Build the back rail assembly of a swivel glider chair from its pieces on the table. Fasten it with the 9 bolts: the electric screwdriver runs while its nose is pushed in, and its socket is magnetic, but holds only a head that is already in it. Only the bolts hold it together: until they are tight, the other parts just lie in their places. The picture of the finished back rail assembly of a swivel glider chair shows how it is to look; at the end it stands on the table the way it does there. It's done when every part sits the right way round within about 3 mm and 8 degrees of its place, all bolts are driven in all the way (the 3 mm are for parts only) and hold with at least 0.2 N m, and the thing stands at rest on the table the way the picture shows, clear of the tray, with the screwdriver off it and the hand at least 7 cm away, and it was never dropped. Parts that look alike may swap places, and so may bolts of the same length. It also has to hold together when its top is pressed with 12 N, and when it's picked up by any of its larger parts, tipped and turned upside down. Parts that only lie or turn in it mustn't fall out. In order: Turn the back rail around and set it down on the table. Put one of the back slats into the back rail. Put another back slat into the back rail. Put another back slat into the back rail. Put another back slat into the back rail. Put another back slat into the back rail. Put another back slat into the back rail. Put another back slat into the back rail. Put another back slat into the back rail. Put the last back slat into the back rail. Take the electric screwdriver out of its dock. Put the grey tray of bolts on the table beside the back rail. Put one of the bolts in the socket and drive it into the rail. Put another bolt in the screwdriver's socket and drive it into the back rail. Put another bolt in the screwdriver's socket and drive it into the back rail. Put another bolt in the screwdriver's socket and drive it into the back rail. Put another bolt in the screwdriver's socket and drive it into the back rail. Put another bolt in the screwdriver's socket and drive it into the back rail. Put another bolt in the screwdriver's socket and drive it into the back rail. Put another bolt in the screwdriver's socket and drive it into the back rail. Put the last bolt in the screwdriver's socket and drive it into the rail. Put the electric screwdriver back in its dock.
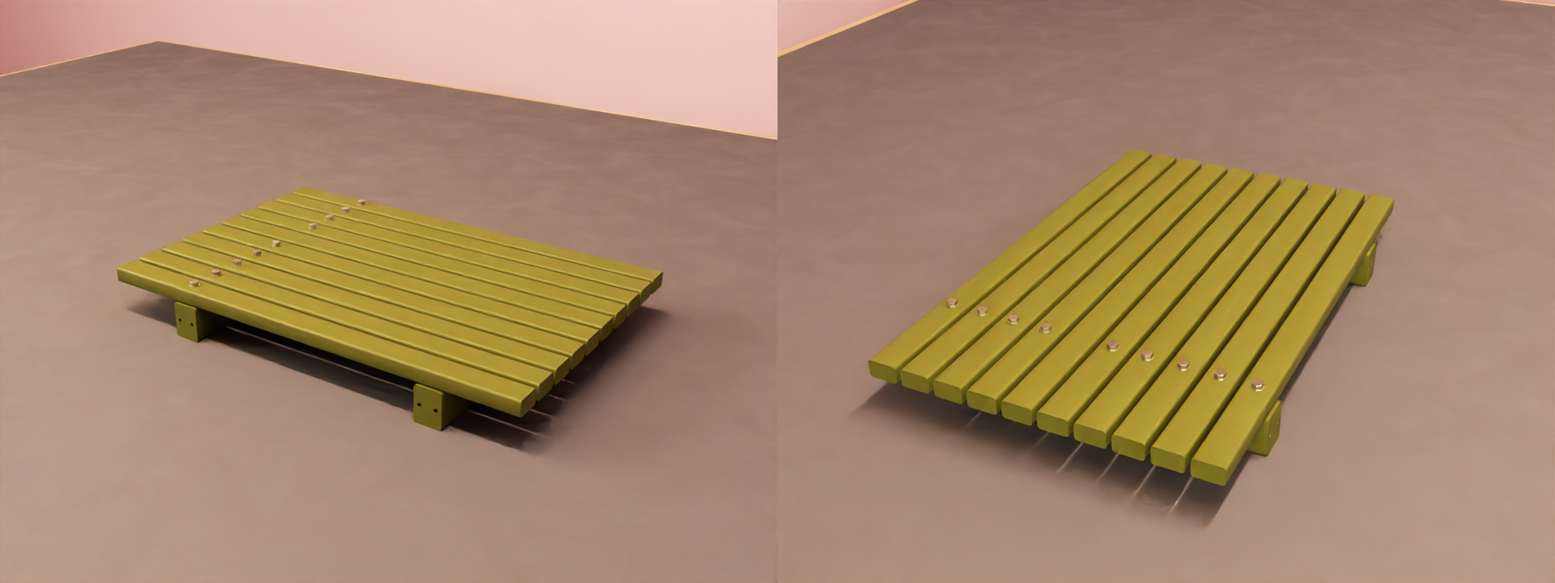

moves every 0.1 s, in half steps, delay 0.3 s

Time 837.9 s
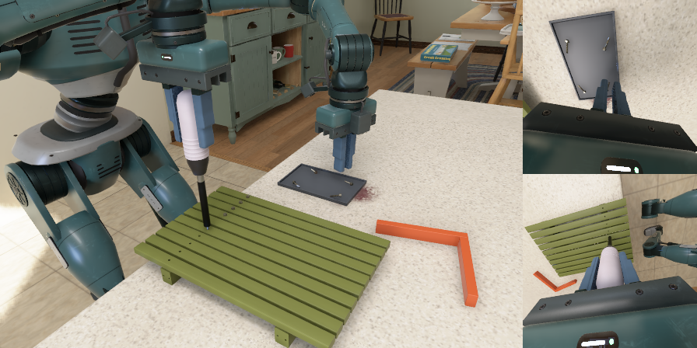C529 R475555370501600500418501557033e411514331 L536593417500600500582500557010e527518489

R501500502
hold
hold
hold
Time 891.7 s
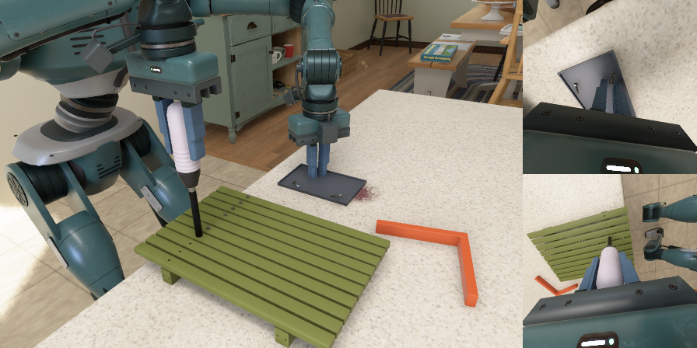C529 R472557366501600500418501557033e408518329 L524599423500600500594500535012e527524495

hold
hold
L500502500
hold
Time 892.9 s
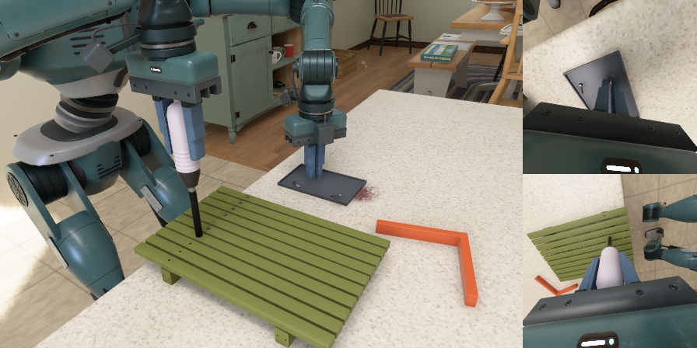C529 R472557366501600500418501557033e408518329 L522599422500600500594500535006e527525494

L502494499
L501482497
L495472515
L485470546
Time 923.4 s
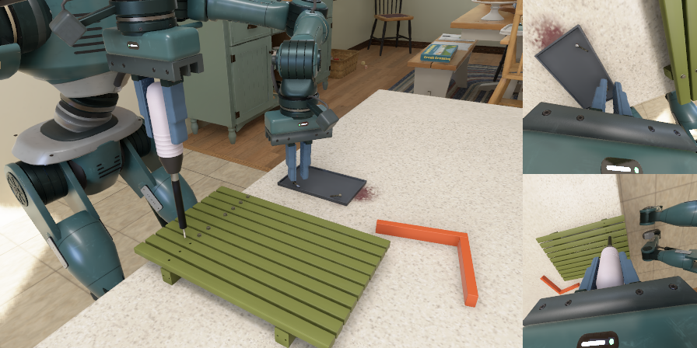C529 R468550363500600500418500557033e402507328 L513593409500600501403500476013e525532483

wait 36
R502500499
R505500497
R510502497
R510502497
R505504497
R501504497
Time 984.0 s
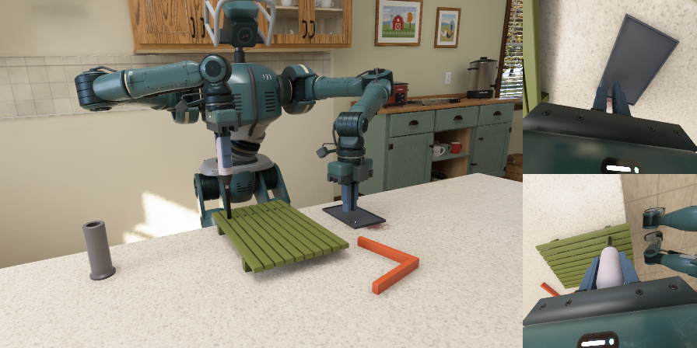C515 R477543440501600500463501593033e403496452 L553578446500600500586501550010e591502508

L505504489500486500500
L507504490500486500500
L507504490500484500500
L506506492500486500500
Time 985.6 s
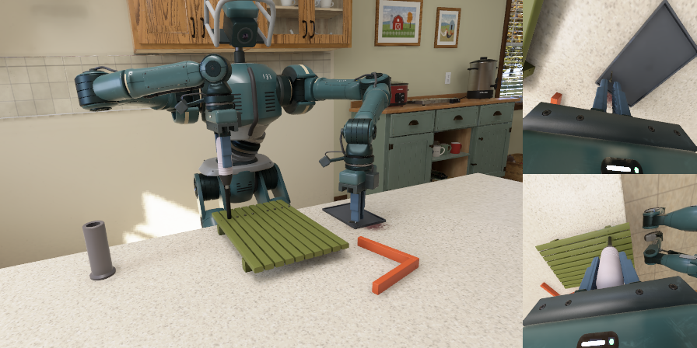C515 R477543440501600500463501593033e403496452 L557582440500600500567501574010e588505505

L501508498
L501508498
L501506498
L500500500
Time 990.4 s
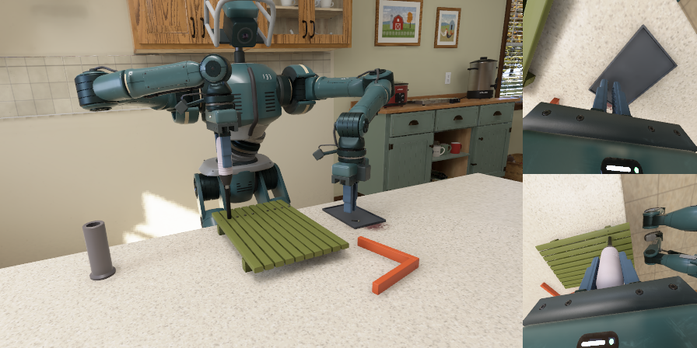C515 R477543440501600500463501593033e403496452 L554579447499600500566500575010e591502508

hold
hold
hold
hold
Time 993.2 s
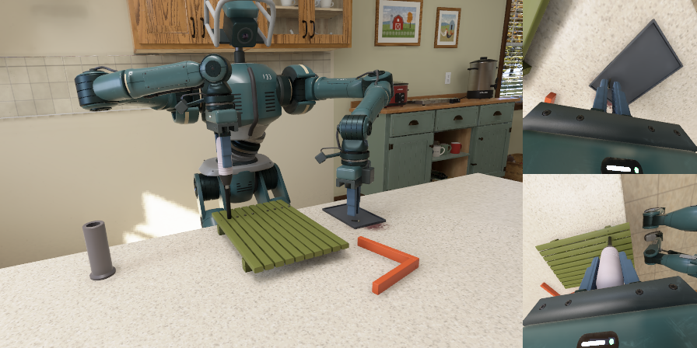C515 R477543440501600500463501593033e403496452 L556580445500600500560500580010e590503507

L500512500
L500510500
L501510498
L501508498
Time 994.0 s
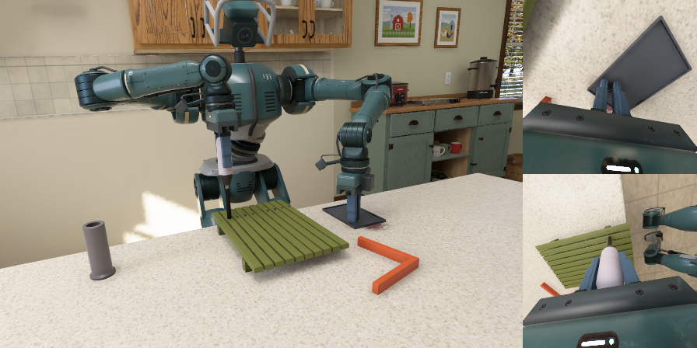C515 R477543440501600500463501593033e403496452 L556585445500600500560500580010e589506507

L500500500
hold
hold
hold
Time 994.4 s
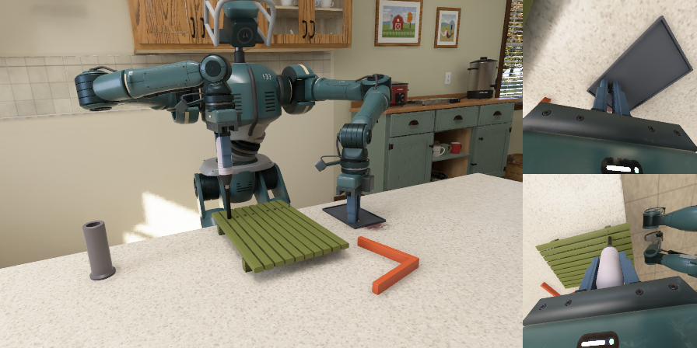C515 R477543440501600499463501593033e403496452 L555585445500600500560500580009e589506507

hold
hold
L501502498500500500490
hold
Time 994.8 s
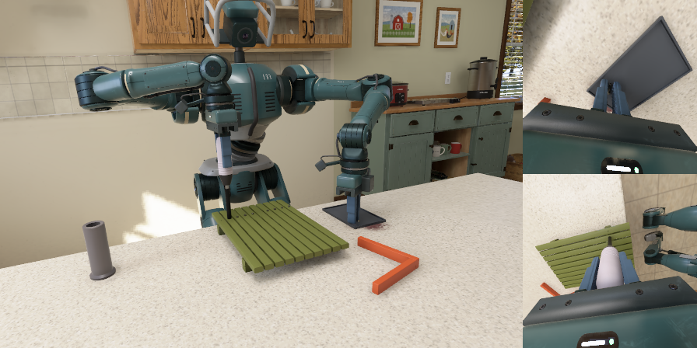C515 R477543440501600500463501593033e403496452 L555585445500600500560500580010e589506507

hold
hold
L500496500
L500484500
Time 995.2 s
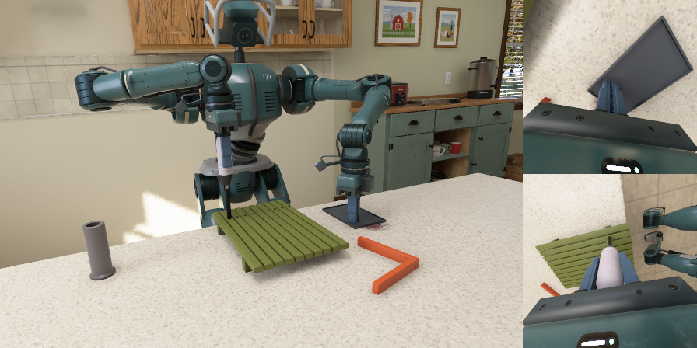C515 R477543440501600500463501593033e403496452 L555585445500600500560500580002e589506507

L499466497
L501448498
L501450498
L501474498
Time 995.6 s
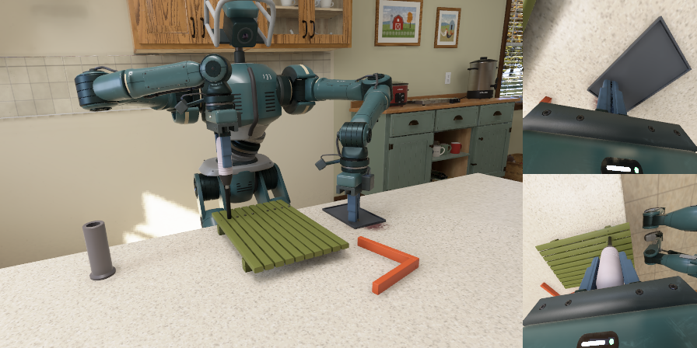C515 R477543440501600500463500593033e403496452 L556584445500600500560500580002e590505507

hold
hold
hold
hold
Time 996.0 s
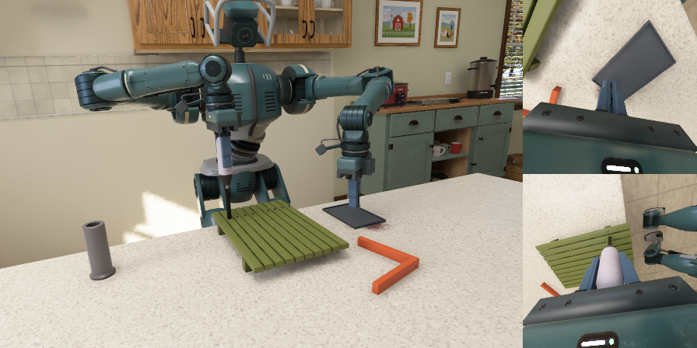C515 R477543440501600500463501593033e403496452 L556574444500600500560500580002e591501508

hold
hold
hold
hold
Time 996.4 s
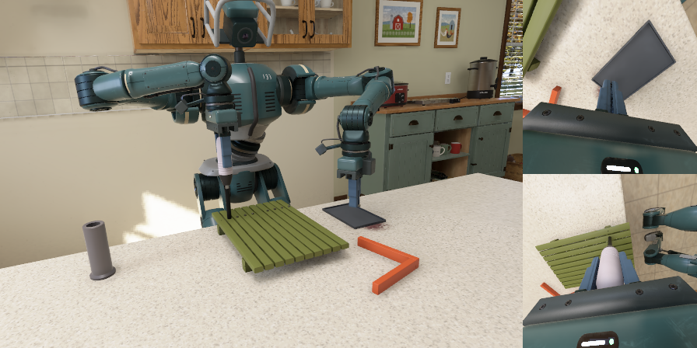C515 R477543440501600500463501593033e403496452 L556575444500600500560500580002e591501508

hold
hold
hold
hold
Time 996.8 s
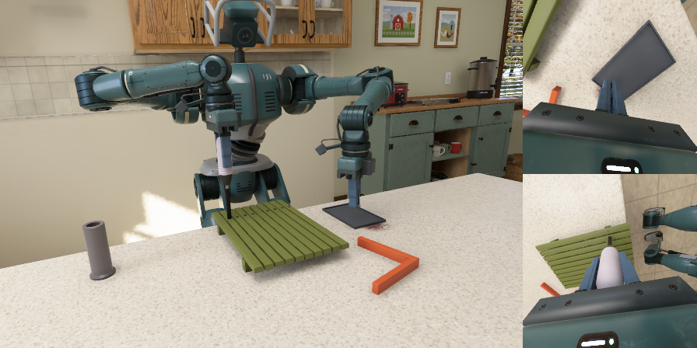C515 R477543440501600500463501593033e403496452 L556575444500600500560500580002e591501508

hold
hold
hold
hold
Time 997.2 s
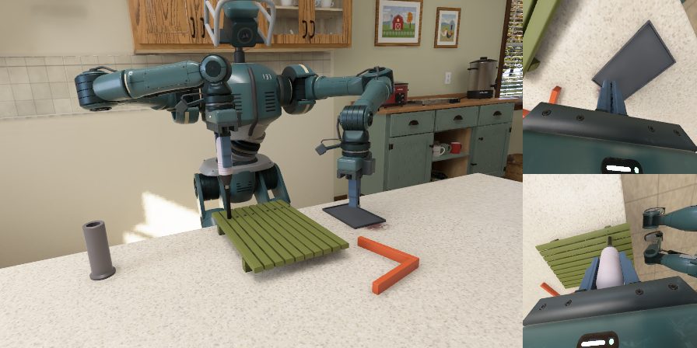C515 R477543440501600500463501593033e403496452 L556575444500600500560500580002e591501508

hold
hold
hold
hold
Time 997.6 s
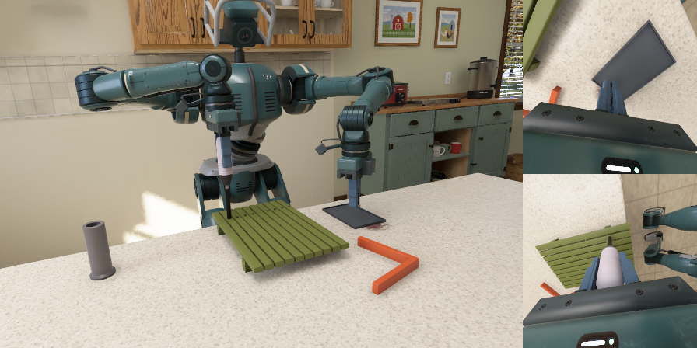C515 R477543440501600500463501593033e403496452 L556575444500600500560500580002e591501508

hold
hold
hold
hold
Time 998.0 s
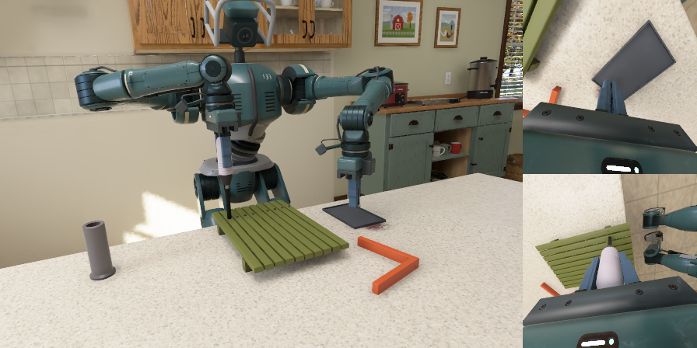C515 R477543440501600500463501593033e403496452 L556575444500600500560500580002e591501508

hold
hold
hold
hold
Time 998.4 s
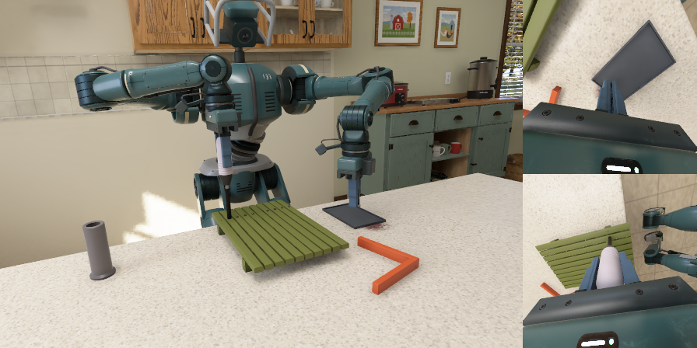C515 R477543440501600500463501593033e403496452 L556575444500600500560500580002e591501508

hold
hold
hold
hold
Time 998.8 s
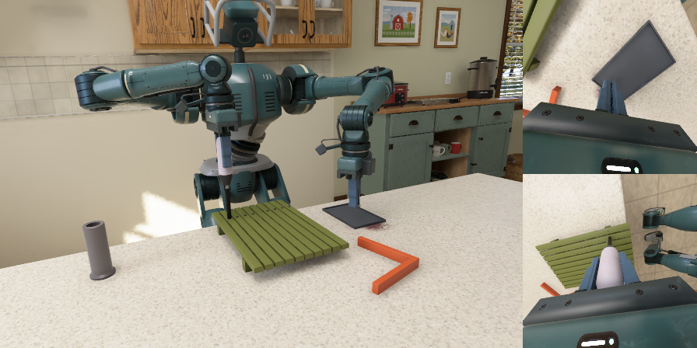C515 R477543440501600500463501593033e403496452 L556575444500600500560500580002e591501508

hold
hold
hold
hold
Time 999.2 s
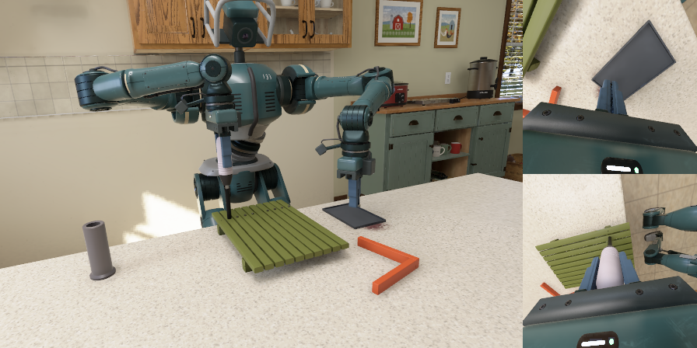C515 R477543440501600500463501593033e403496452 L556575444500600500560500580002e591501508

hold
hold
hold
hold
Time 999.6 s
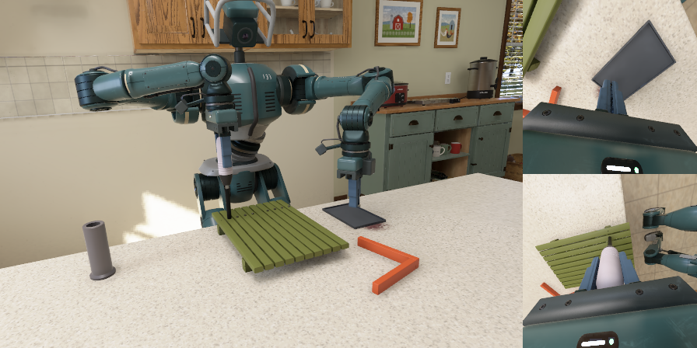C515 R477543440501600500463501593033e403496452 L556575444500600500560500580002e591501508

hold
hold
hold
hold
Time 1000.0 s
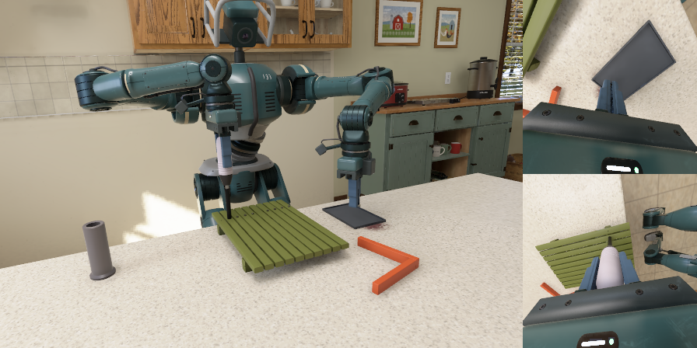C515 R477543440501600500463501593033e403496452 L556575444500600500560500580002e591501508

hold
hold
hold
hold
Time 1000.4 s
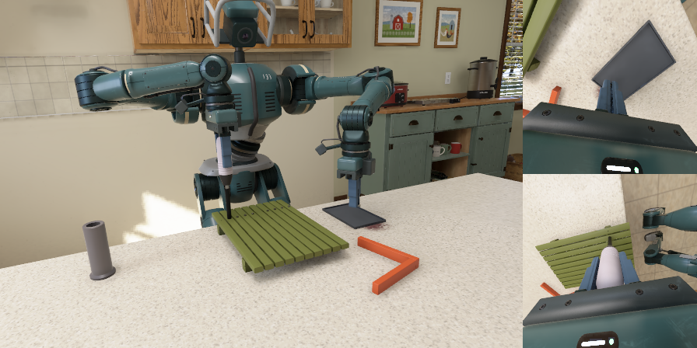C515 R477543440501600500463501593033e403496452 L556575444500600500560500580002e591501508

hold
hold
hold
hold
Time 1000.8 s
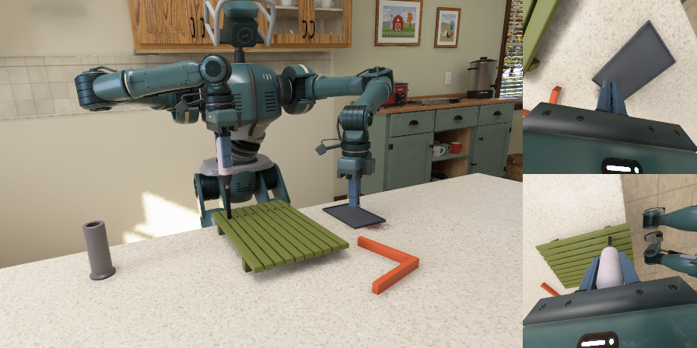C515 R477543440501600500463501593033e403496452 L556575444500600500560500580002e591501508

hold
hold
hold
hold
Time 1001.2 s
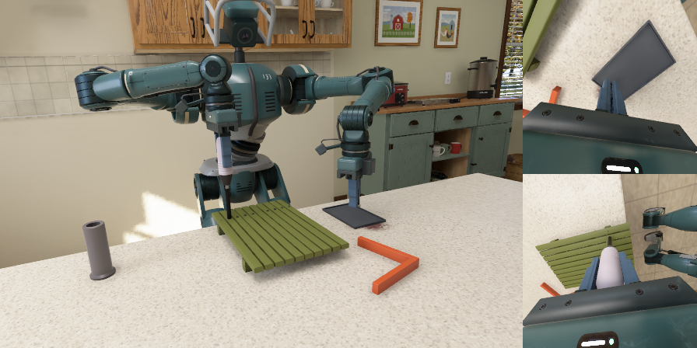C515 R477543440501600500463501593033e403496452 L556575444500600500560500580002e591501508

L497500501499502502500
R500506500 L493500501496510507500
R500502500 L488500501494520512500
R500500500 L482498500487534520500
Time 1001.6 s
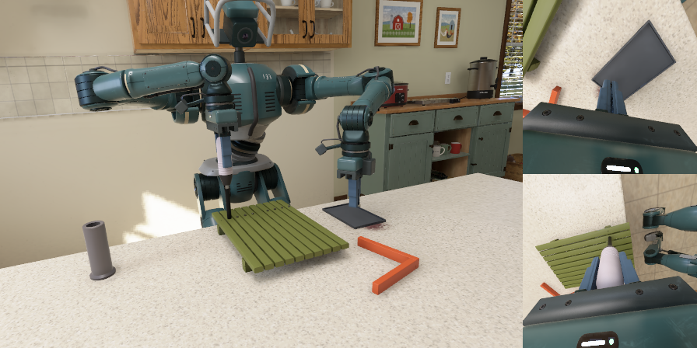C515 R477543440501600500463501593033e403496452 L556575444500600500560500580002e591501508

R497498501 L473496500482544527500
R497496501 L472494501478550529500
R499496502 L470494502474554529500
R500494500 L470492502470552527500
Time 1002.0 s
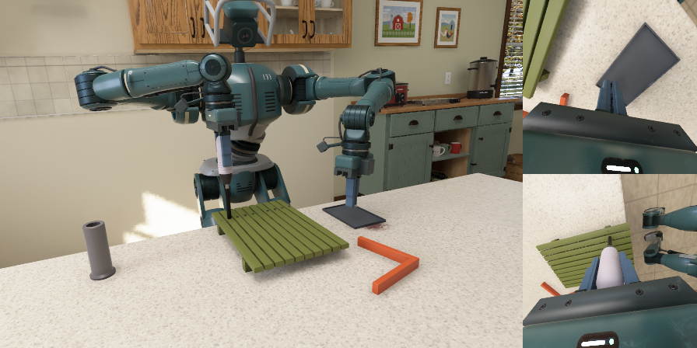C515 R477542440501600500463500593033e403496452 L553574444490599495572510569002e594502511

R500492500 L470492502468550526500
R499490502 L472492501464548526500
R499488502 L472494501460546525500
R502484501 L470494502457546523500
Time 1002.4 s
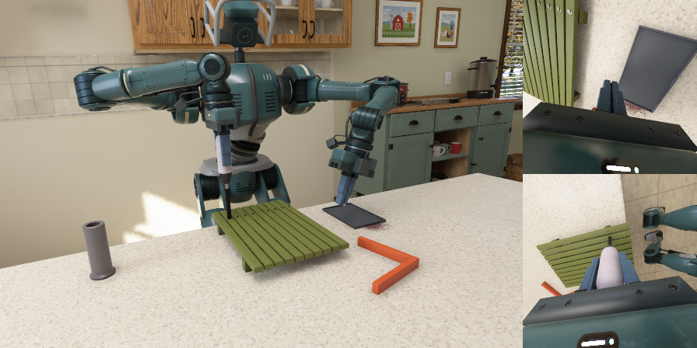C515 R477542440501600500463501593033e402496452 L546573445465593485587538532002e600509518

R503476499 L470492502452544523500
R508462502 L472490501451538522500
R521452504 L471490503447536520500
R543452504 L473488504446534517500
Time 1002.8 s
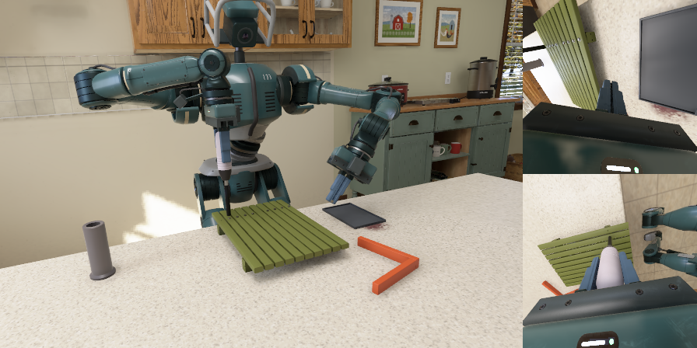C515 R477540440501600500463500593033e403495452 L540571445442578476581556486002e603518525

R563458505 L473488504443532518500
R580466505 L474488502442528517500
R591474506 L474490502440524516500
R594474510 L473488504438520515500
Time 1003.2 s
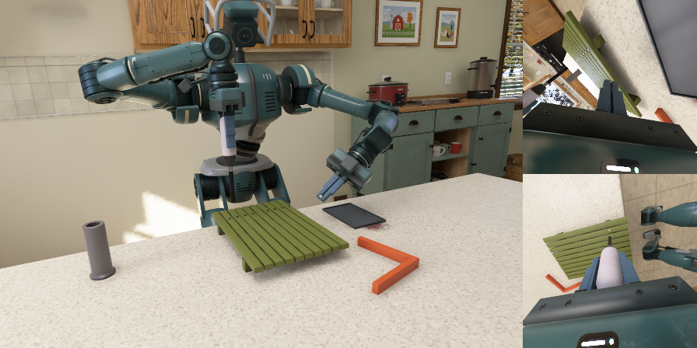C515 R482531441501600500463500593033e408491450 L534569446424557469563553444002e604529532

R591474511 L473488504441516515500
R588478512e583476505 L468488501448512514500
R579482509 L468488497459510510500
R555486506 L470484493475506505500
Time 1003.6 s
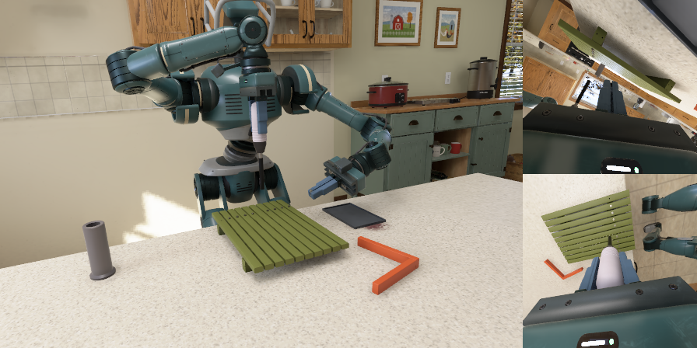C515 R501524443501600500463500593033e428486447 L528566446412531464544526414002e599542538

R534490504 L474484493488502501500
R514494503 L484486496
L492490498
R500498500
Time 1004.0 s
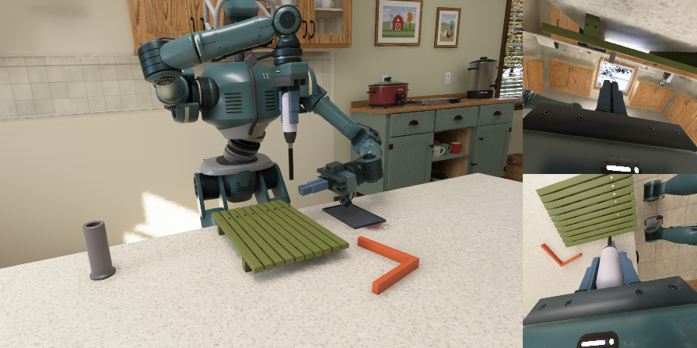C515 R518520445500600500463500593033e444482449 L521563446408512464537502407002e592551538

hold
hold
hold
hold
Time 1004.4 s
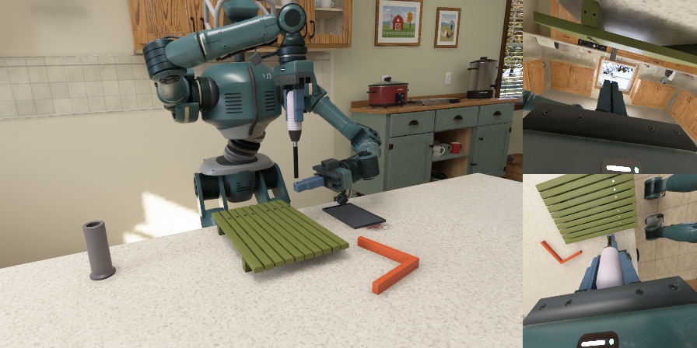C515 R520519445501600500463500593033e446481449 L519561445408512464537500407002e591551537

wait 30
L500498500
L503494499
L505490498
L503488499
L500490500
L502494501
